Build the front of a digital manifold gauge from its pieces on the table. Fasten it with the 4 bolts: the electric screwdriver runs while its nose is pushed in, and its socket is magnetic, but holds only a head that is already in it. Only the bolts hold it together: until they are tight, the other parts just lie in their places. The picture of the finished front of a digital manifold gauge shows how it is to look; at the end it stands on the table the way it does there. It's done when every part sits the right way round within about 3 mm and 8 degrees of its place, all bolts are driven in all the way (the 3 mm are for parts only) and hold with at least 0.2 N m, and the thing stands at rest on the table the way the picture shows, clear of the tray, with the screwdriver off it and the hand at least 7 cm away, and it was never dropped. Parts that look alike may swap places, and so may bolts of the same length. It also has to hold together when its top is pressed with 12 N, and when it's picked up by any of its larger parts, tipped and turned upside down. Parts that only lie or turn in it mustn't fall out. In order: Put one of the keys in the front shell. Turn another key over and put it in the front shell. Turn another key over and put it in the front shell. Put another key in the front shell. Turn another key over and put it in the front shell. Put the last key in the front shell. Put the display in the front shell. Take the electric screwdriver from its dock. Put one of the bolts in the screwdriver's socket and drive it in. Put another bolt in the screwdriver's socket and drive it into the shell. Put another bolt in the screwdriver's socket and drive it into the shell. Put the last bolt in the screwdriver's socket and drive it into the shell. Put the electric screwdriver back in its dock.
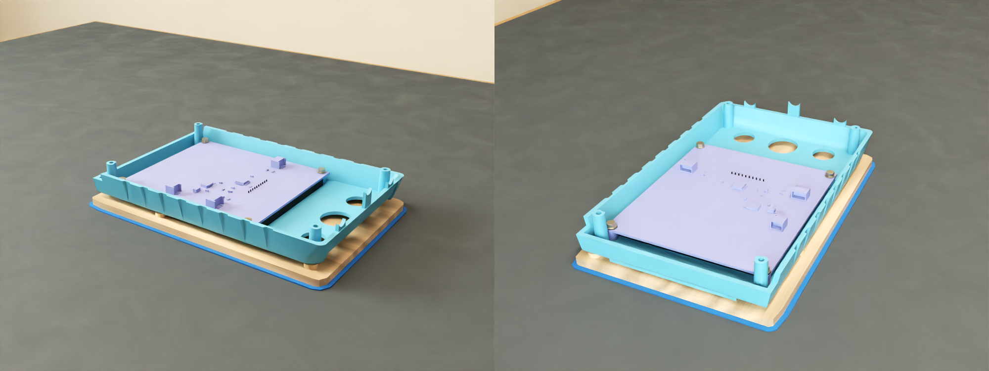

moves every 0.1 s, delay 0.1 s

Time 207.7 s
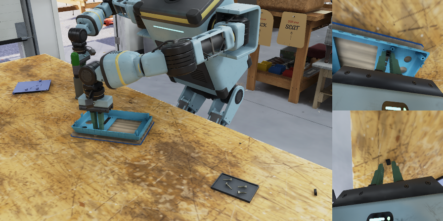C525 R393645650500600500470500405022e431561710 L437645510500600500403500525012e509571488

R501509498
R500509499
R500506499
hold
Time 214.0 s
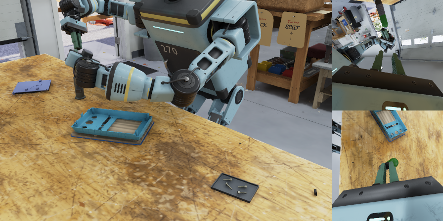C525 R405590595523572435442457431010e420563702 L418579547469483593421450465025e511601496

R510472454485504490500 L490474523519500506500
R510473454485504490500 L492482522510500503503
R509473454485504490500 L493490519
R509474456485504490500e483499478 L497496511501500500500
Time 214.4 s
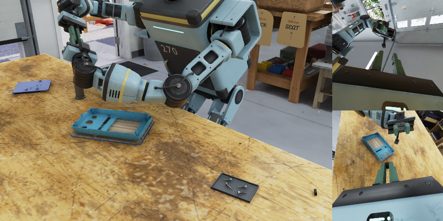C525 R410578575529552420431453445010e412564693 L415570556470466589424453456025e507605504

R508476459487503491500
R507481468490502493500 L500500500500500500503
R505488479493502495500 L499501500500500500495
R502493490
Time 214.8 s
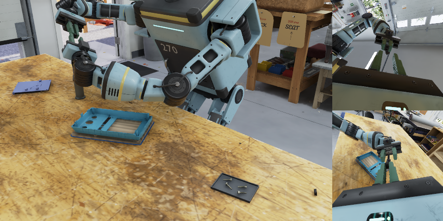C525 R413569561531536412424453455010e406565685 L414570556470465589424453456023e506604505

hold
R500500500499500500500
hold
hold
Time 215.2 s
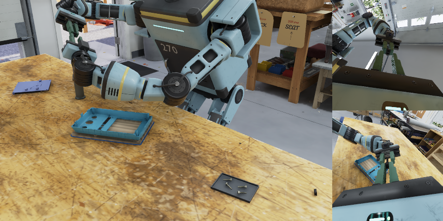C525 R413569560530534411424453456010e406565684 L414570557470465589424453456023e506604505

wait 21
L500500500500500500496
L500500501
L498499503
L497499505
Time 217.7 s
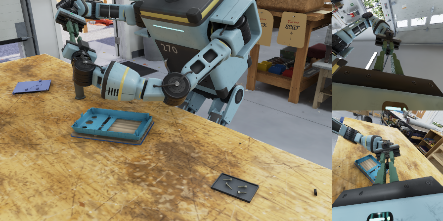C525 R413569560530534411424453456010e406565684 L414570557470465589424453456019e506604506

L497499505
L498499505
L499499504
L499499504
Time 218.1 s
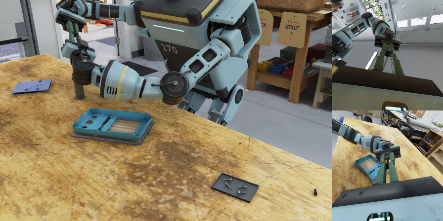C525 R413569560530534411424453456010e406565684 L413569559470465589424453456019e505604507

L499499503
L499499503
L499499503
L498499504
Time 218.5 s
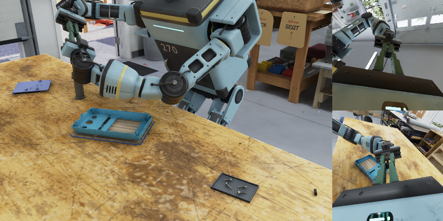C525 R413569560530534411424453456010e406565684 L413569560470465589424453456019e504604507

L498499503
L500500500
R501500499
hold
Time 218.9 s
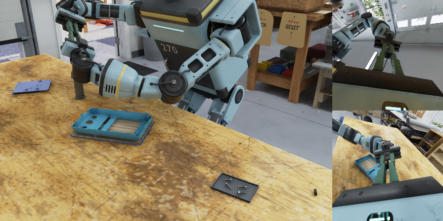C525 R413569561530534411424453456010e406565685 L412569561470465589424453456019e504604507

hold
L500500500
hold
L500500500500500500481
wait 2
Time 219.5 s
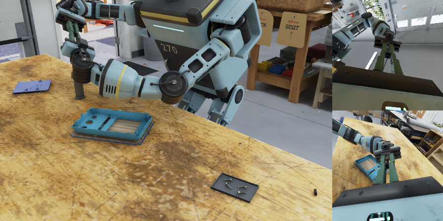C525 R413569561530534411424453456010e406565684 L412569561470465589424453456012e504604507

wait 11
R500500500500500500515
R500500500500500500508
hold
hold
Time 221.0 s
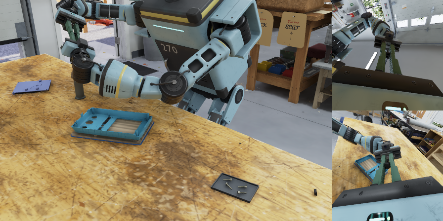C525 R413569561530534411424453456018e406565685 L412569561470465589424453456012e504604507

R499499502 L501502497
R496496510 L504507488497500499500
R494494517 L507514480492500497500
R494493518 L511524477483501495500
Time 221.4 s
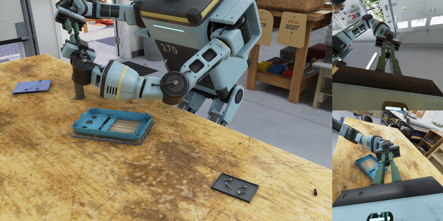C525 R411567565530534411424453456018e408564688 L414572556469471591423452458012e507603504

R496494514 L514533477474501492500
R497497507 L515539476467501490500
L515542474464501489500
L515544472463501489500
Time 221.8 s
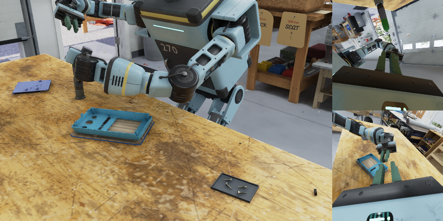C525 R410566568530534411424453456018e410564691 L421591544470524592415450485012e513590490

L516544471463501489500
L517543470462501488500
L518542469462501488500
L518540468462501488500
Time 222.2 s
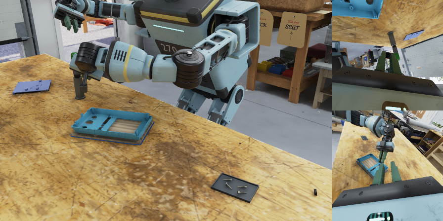C525 R410566568530534411424453456018e410564691 L429609531480574564407465511012e515575483

L518539468463502489500
L517538469464502489500
L516537471466501490500
L513534474471500491500
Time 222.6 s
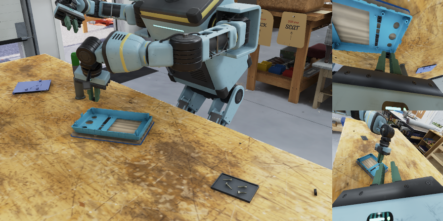C525 R410566568530534411424453456018e410564691 L435624519493597524404487524012e513564485

L511533480478500493500
L506531487486501496500
L503528494493501498500
L501524498
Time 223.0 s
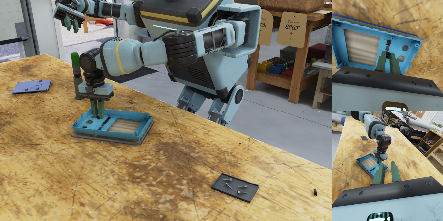C525 R410566568530534411424453456018e410564690 L438639513500600500404500526012e509565488

L500518501
L500509501
hold
hold
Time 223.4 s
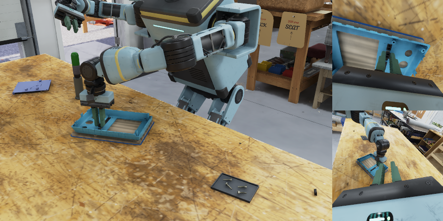C525 R410566568530534411424453456018e410564691 L438642513500600500404500526012e508568488

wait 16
L500501500
L500503500
L500504500
L500504500
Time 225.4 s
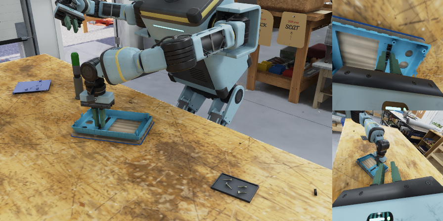C525 R410566568530534411424453456018e410564691 L438643513500600500404500526012e508569488

L500504500
L499503500
L500500500
hold
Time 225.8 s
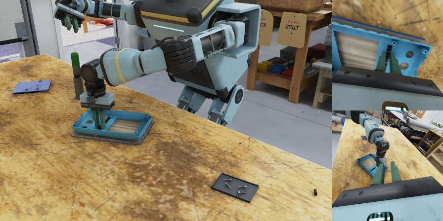C525 R410566568530534411424453456018e410564690 L438644513500600500404500526012e508569489

hold
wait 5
L499500500
L498500499
hold
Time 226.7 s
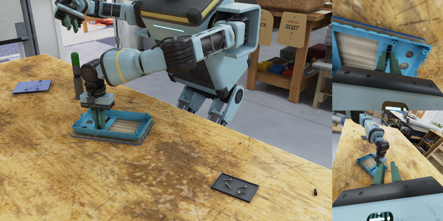C525 R410566568530534411424453456018e410564691 L438644513500600500404500526012e508569489

L500501499
hold
L501501500
hold
L500500501
hold
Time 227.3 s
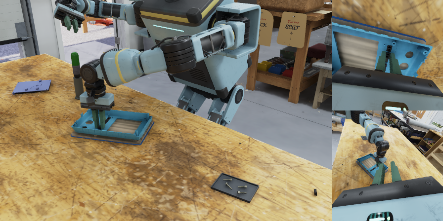C525 R410566568530534411424453456018e410564691 L438644513500600500404500526012e508569489

L499499501
hold
L499500500
hold
L499500499
hold
L500500500
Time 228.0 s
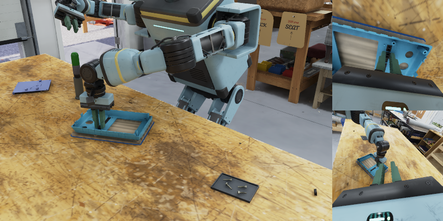C525 R410566568530534411424453456018e410564690 L438644513500600500404500526012e508569489

L500501501
L500502500
L500503500
hold
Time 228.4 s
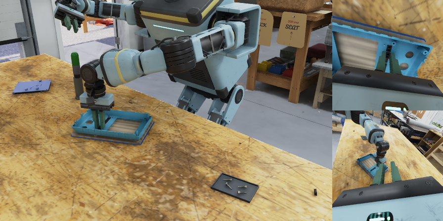C525 R410566568530534411424453456018e410564691 L438645513500600500404500526012e508570489

L500502500
hold
hold
hold
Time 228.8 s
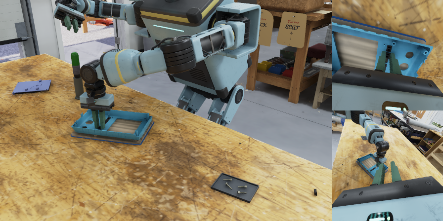C525 R410566568530534411424453456018e410564691 L438645513500600500404500526012e508570489

hold
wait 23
L500501500500500500514
L500501500500500500505
L497500500
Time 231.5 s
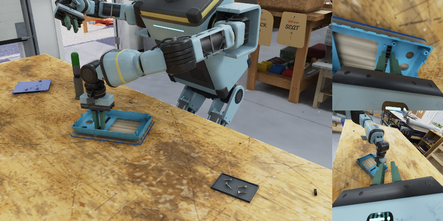C525 R410566568531534411424453456018e410564690 L439645513501600500404501526023e509570488

L495491501
L499479500
L510474495
L522477489
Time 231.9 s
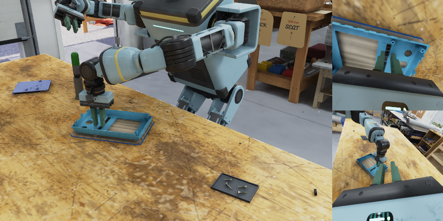C525 R410566568530534411424453456018e410564691 L439638512500600500404500527017e510566487

L531485482
L539493477500501499505
L544497475
L545499474
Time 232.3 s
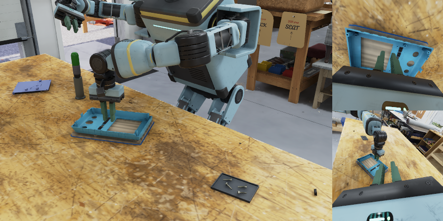C525 R410566568531534411424453456018e410564691 L453634505500600500404500527022e526562476

L545500474e546495480
L545501474
L545501474500501500500
L546500474
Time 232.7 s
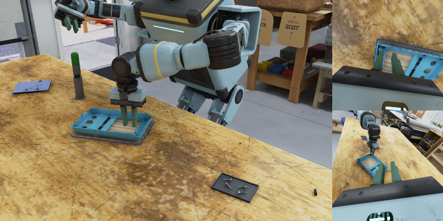C525 R410566568531534411424453456018e410564690 L472634493500600500404500528022e546561469

L547501474500501500503e550497493
Re500498500 L546501474
L546501475500500499497
L545500475
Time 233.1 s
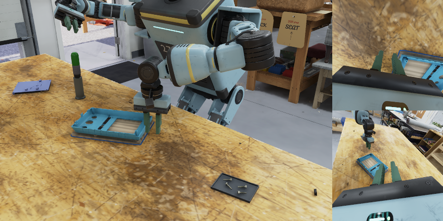C525 R410565568530534411424453456018e410564691 L492634482499600500404499529025e569559467

L547503475
L546500474500501500500
L546500474
L546500475
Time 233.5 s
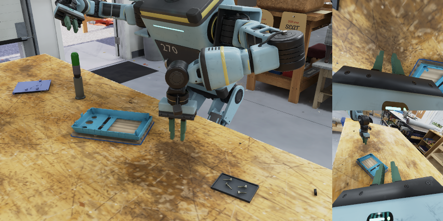C525 R410566568531534411424453456018e410564691 L513634471500600500404500529022e591562471

L546500475
L547500474500501499503
L546500474
L546500474500500500504
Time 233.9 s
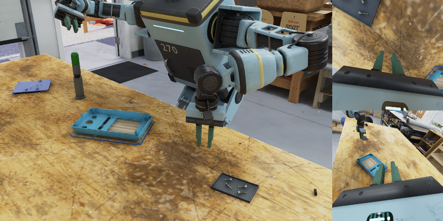C525 R410566568531534411424453456018e410564691 L533634460500600500405500530025e608565479

L545501474
L545501473
L545501474499501499500
L545501474
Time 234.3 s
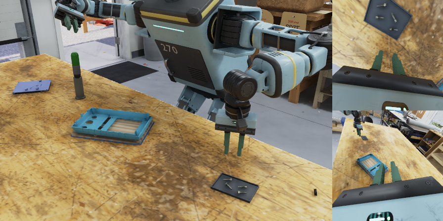C525 R410566568530534411424453456018e410564691 L553634448500600500405499530026e619566487

L545501474500501500505
L546500474e513505513
L547500475
L547500475
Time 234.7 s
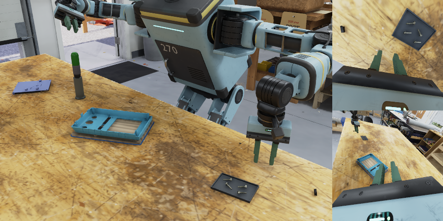C525 R410566568531534411424453456018e410565690 L573635437499600500405499532031e625568493

L545501475
L543504476e502503502
Re501496501 L538507478499501499503
L531510482e497501497
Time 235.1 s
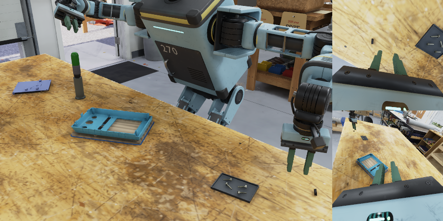C525 R410566568531534411424453456018e410565690 L592636427499600500405499532031e626568494

Re501497501 L519515489499500500497
L508518497500500500500e497504497
Re501497501 L501511499
Le499503499
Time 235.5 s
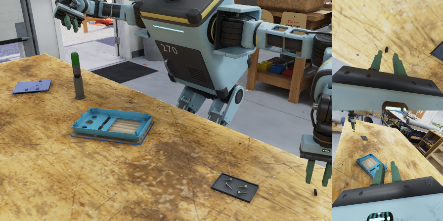C525 R410566568530534411424453456018e410564690 L599642423500600500405499533030e625568492

hold
hold
hold
hold
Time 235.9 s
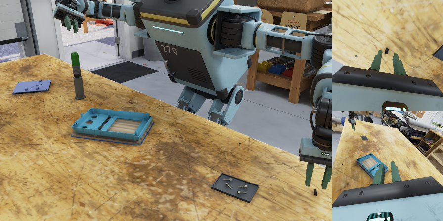C525 R410566568530534411424453456018e410565690 L599643423500600500405500532030e625568493

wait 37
L499502500
L497507499
L496510498
L496509499
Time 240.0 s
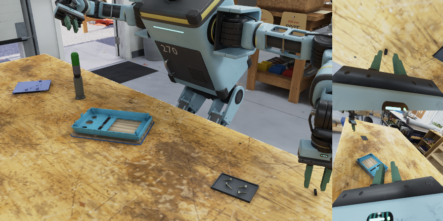C525 R410566568530534411424453456018e410565690 L597646422500600500405500533030e624568491

L496506501
L496502502
L496500501
L497498501
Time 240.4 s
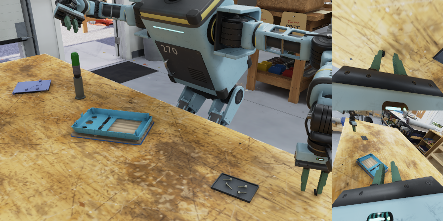C525 R410566568530534411424453456018e410565690 L596646423500600500405500532030e623568491

L499496500500500500503
L504496499
L508496498500500500495
hold
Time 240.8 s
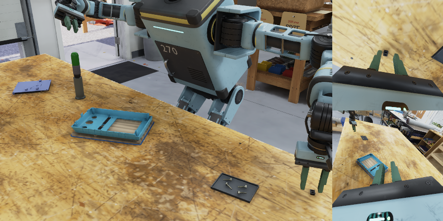C525 R410566568530534411424453456018e410565690 L597645422500600500405500532028e624568491

hold
L500500499
hold
hold
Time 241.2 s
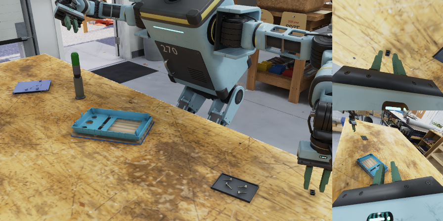C525 R410566568530534411424453456018e410565690 L598645422500600500405500533028e624568491

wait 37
L500500500500500500495
L500502500500499500500
L500505501500498500496
L500507501
